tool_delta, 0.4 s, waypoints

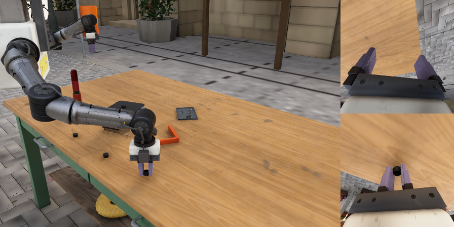R -89 568 863, 0 100 1, 100 0 -3, 19. L -504 369 1954, 0 100 0, -22 0 97, 94. Base. Camera 1363, -1 39 92, 100 2 0

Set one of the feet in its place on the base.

R501500372500500500481 L500500378 B500500500
